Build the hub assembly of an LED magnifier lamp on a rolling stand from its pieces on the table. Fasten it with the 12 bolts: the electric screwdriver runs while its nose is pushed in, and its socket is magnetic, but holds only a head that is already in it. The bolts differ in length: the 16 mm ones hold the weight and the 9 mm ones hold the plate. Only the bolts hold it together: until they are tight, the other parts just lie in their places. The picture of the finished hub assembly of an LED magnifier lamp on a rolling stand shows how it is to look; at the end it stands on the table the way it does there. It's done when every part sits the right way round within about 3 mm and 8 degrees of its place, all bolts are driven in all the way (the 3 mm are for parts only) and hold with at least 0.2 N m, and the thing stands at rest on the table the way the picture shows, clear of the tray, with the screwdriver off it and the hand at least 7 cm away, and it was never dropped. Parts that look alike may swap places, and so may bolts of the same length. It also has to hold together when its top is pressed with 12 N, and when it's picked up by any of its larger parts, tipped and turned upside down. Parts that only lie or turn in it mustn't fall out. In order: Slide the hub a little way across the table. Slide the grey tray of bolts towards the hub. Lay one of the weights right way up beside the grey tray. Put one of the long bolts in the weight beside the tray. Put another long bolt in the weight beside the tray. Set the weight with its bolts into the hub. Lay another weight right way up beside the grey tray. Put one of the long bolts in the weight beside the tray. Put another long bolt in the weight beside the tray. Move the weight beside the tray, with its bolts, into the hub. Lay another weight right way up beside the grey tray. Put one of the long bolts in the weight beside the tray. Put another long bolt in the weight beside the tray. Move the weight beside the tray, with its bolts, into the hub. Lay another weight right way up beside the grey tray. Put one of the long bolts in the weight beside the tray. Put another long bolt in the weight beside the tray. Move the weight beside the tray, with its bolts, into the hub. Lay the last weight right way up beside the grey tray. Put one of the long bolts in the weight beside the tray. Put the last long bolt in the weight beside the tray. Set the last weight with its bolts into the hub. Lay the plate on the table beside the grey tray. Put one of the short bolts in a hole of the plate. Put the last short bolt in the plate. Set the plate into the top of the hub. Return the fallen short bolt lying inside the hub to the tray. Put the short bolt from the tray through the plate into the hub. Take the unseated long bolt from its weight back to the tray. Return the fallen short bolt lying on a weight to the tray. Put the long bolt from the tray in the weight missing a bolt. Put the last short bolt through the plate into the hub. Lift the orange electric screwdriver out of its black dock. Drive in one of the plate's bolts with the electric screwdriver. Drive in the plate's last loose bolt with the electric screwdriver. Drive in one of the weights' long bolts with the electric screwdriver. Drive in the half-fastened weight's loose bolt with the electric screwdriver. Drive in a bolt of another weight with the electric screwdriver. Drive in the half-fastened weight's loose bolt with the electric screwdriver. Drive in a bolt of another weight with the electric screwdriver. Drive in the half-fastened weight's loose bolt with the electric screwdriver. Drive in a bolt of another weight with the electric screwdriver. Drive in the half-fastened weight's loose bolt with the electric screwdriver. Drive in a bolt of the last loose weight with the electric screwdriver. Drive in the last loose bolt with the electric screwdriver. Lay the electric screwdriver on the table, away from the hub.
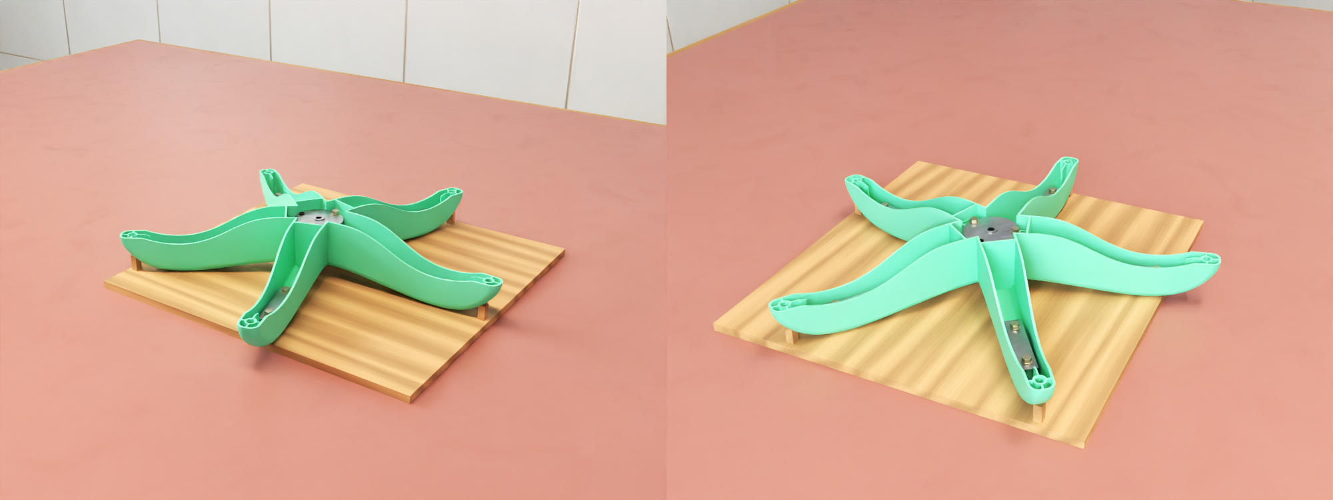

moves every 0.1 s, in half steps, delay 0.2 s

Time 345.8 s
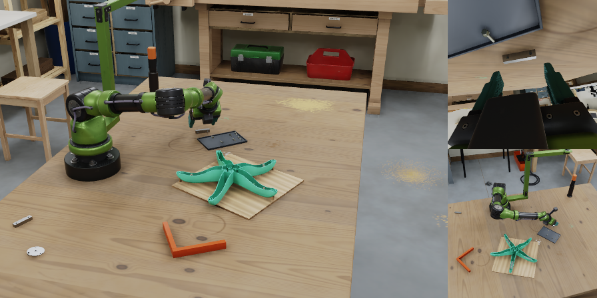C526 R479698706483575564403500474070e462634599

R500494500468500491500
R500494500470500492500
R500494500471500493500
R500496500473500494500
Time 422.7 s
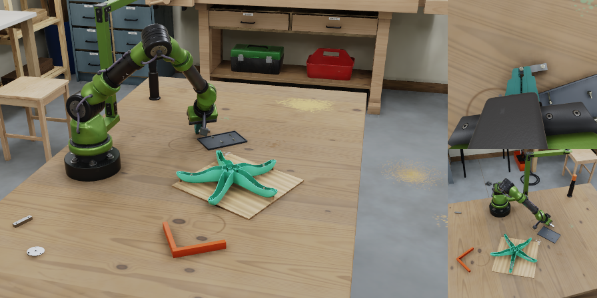C526 R477702699485579559597499526006e453601620

hold
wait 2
Re504508491
R500502500
R500504500
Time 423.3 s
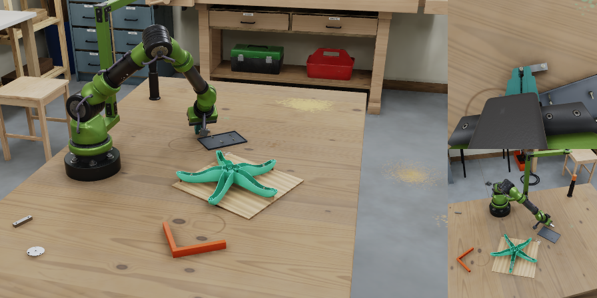C526 R477702699485580559597499526006e454602619

R500504500
hold
R500502500500498500515
R500500500500498500507
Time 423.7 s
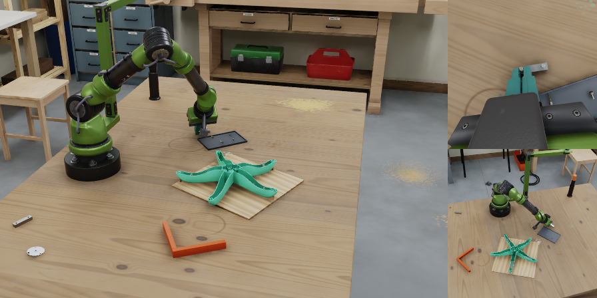C526 R477703699485579559597499526006e454603618

R500500500
hold
hold
hold
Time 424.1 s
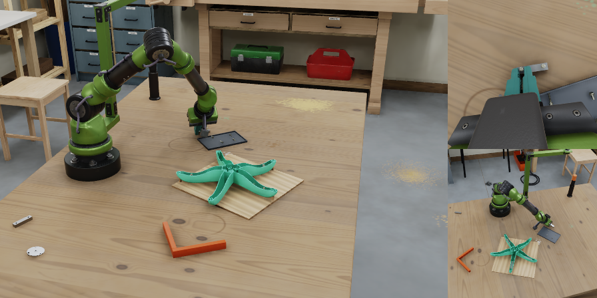C526 R477703699484579559596499527014e454603618

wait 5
Re504510486
R500498500
R500488500
R501480503502500501540
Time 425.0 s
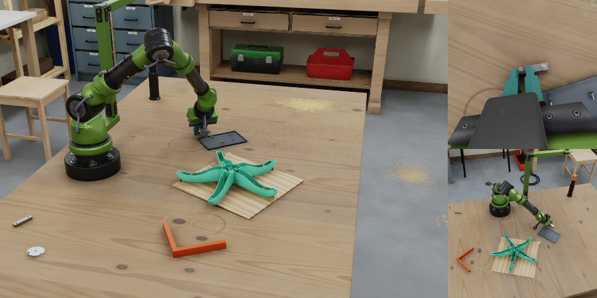C526 R477703699484579559596499527013e455604617

R509480508505500503540
R516484513508500503540
R516486516511500502540
R514488514511500502533
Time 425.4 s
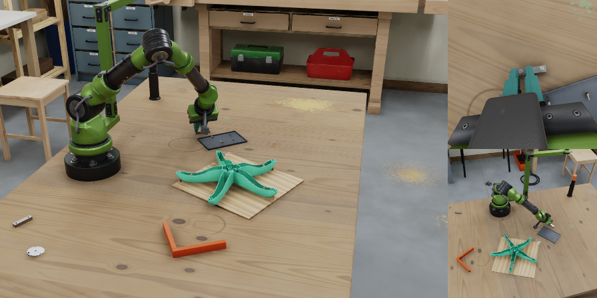C526 R478699700483578561596500526014e455604616

hold
R502498501
hold
hold
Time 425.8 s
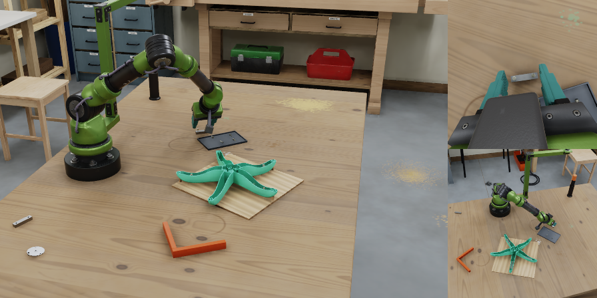C526 R480697702482574565596500526054e456607614

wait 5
Re503508492
hold
hold
hold
hold
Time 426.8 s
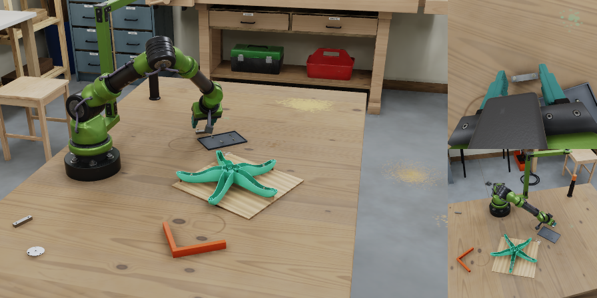C526 R480697702482574565596500526054e456607613

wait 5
R499502504500502500496
R498506511
R497510512
R497512508500500500506
R501512503
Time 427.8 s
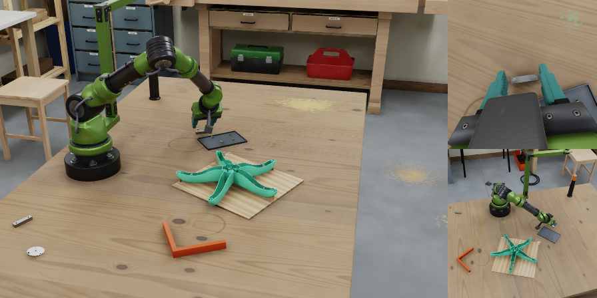C526 R480698704483574565597500526054e457608614

R500506500
R500500500500500500496
hold
R500500500
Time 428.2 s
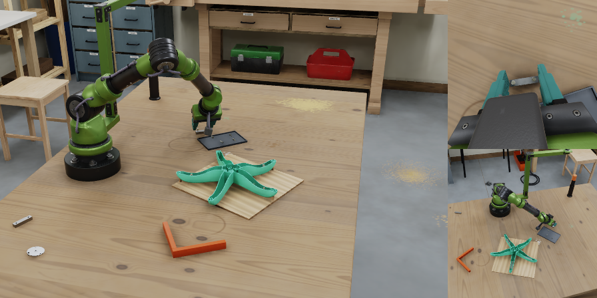C526 R480700704483574565597500526050e458609614

hold
hold
R500500500500500500496
hold
